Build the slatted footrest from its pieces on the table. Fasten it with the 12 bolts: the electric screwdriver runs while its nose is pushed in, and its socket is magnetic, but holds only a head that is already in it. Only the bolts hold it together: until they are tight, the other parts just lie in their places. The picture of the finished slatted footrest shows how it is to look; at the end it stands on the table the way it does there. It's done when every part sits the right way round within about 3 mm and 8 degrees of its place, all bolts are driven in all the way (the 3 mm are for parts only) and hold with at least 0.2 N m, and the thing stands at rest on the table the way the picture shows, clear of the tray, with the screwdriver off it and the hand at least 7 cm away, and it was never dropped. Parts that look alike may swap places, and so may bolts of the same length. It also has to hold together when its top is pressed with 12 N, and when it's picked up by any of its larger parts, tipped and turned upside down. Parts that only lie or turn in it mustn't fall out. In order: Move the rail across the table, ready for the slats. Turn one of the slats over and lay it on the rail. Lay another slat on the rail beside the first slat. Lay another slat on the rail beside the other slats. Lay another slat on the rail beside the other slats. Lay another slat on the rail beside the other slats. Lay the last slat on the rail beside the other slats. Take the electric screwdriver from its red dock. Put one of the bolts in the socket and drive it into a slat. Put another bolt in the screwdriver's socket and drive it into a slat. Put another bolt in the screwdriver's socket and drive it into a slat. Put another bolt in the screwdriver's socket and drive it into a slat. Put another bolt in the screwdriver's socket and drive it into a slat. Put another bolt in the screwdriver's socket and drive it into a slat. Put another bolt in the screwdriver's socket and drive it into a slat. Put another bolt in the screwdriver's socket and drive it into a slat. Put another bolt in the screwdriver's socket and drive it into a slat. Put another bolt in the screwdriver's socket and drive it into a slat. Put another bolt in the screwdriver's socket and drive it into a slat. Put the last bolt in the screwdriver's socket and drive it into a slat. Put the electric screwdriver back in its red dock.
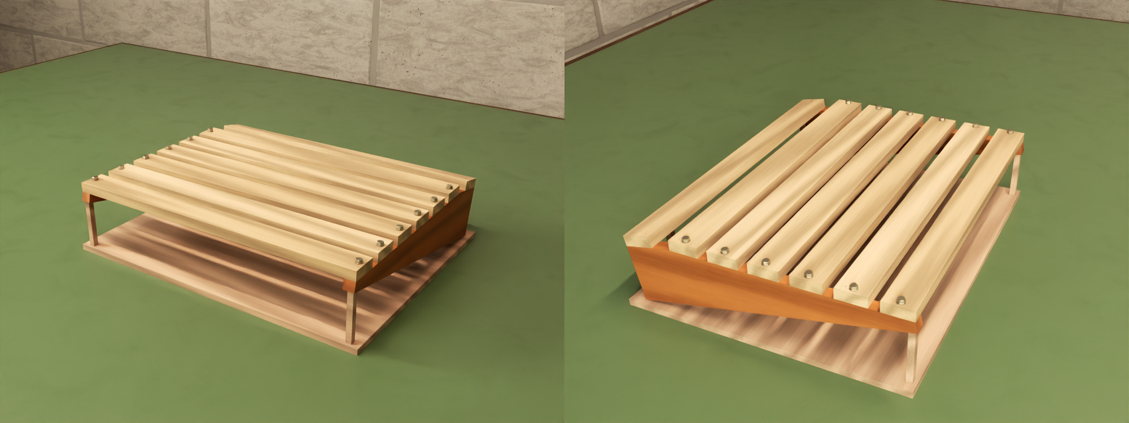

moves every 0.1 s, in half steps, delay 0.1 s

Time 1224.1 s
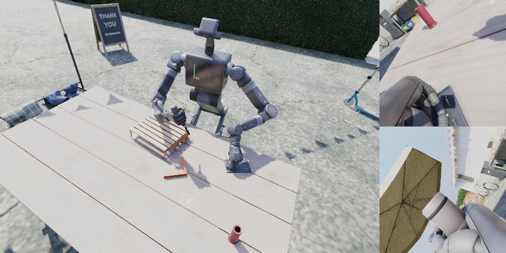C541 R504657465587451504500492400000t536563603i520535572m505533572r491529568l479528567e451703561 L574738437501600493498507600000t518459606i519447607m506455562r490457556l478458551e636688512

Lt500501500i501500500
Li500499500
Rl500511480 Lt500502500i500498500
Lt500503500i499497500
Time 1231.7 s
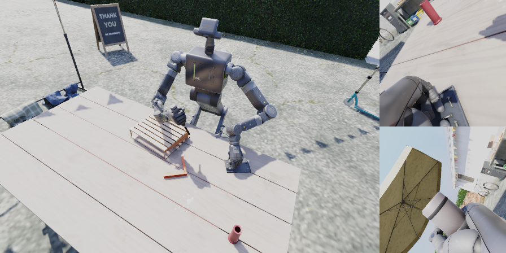C541 R504657465587451504500492400000t536563603i520535572m505533572r491529568l479528567e451703561 L574738437502600494492506599005t518468606i518439608m506457574r490460566l479461560e635689512

hold
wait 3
Ri502510483l500511480
L500500502
L500502502
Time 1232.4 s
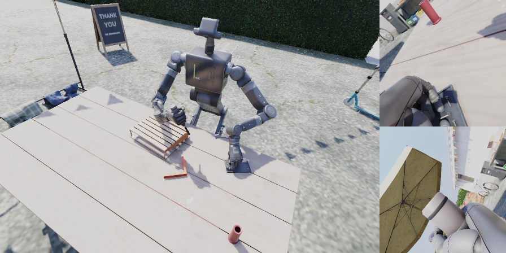C541 R504657465587451504500492400000t536563603i520535572m505533572r491529568l479528567e451703561 L574739437502600494492506599005t518468606i518439608m506457574r490460566l479461560e635689512

L500504502
L500504502
L499504504
L499506504i499500500
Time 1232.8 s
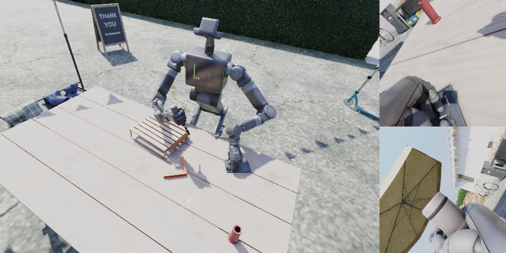C541 R504657465587451504500492400000t536563603i520535572m505533572r491529568l479528567e451703561 L574740437502600493492507599005t518468606i518439608m506457574r490460566l479461560e635690512

hold
Ri501511484 Lt500498501i500503500
Lt500499501i500501500
Lt500497500i500503499m500500498r500500498l500499498
L501504502t501494498i501505497m500500497r500500497l500500497
Li501505498m500500497l501500497
Rt498503498 L500502502m500500497r500500497l501500497
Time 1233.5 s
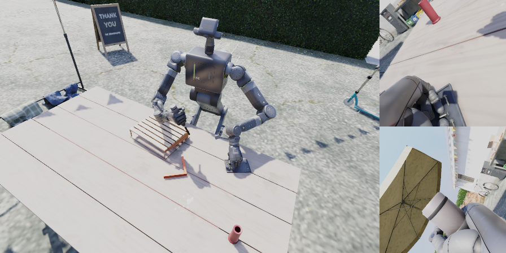C541 R504657465587451504500492400000t536563603i519535572m505533572r491529568l479528567e451703561 L574740437502600494492506599000t518465605i519442606m506457572r490460565l479461558e635690512

Rt498504498 Lt500498500i500502500m500500497r500500497
Li500502500m500500497l500500498
Rt498503499i502510483 L499502504t500498500i500502500m500500497r500500497l500500498
Li500502500m500500497l500500498
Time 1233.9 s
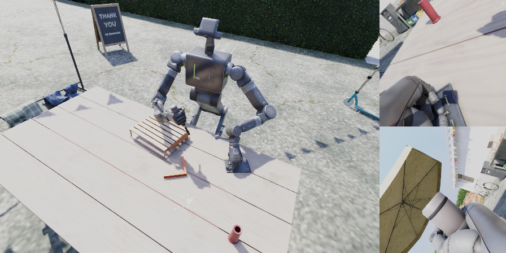C541 R504657465587451504500492400000t535563603i519535572m505533572r491529568l479528567e451703561 L574740436502600494492506599000t518460603i519445605m506457568r490460561l479461555e635690512

L499504504t500498500i500503500m500500497r500499497l500499498
Rt499502499l499511480 L499504504500500500500m500500497l500499498
Lt500497500m500499498r500499498
Lr500499498l500499499
